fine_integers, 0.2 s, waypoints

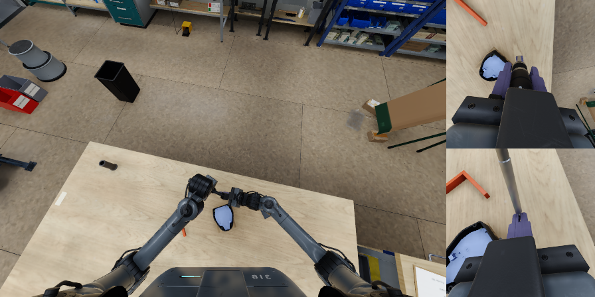R 282 8 75, 22 77 -60, 97 -25 3, 2. L 295 64 239, 7 -6 -100, 83 -56 9, 34. Base. Head 0 69. Camera 216 0 970, 36 0 -93, 0 -100 0
28157,767,7486,-19018,-14922,-9783,186,29462,6414,23892,26976,14360,477,3382,0,0,0,7,12000

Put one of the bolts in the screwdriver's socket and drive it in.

28125,548,7485,-18991,-14921,-9785,0,29562,6379,23954,26904,14368,539,0,-1,-24,1,15,12000
